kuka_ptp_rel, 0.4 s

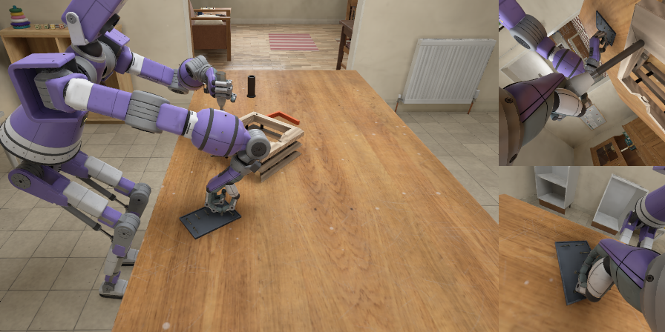R joints 126 30 -126 43 111 -104 -166, 544 -388 10, 4 -26 -96, -100 4 -5, 0, tips 17 39 106, 19 52 108, 7 43 69, -10 41 62. L joints 88 26 -51 114 42 -37 -68, 596 -79 248, 95 -31 -8, 32 95 4, 0, tips 36 -65 102, 20 -37 69, 5 -36 68, -10 -32 64. Torso joints 300. Base. Camera 604 -1086 638, 2 83 -56, 100 -2 1

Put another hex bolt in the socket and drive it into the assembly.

R: PTP_REL {A1 0.12, A2 0.15, A3 0.00, A4 0.36, A5 -0.01, A6 0.05, A7 0.19}
L: PTP_REL {A1 -1.08, A2 -1.19, A3 1.89, A4 1.90, A5 -4.40, A6 -3.42, A7 3.01}
L: SET_ring({ring_x 1.0, ring_y 0.1, ring_z -0.1})
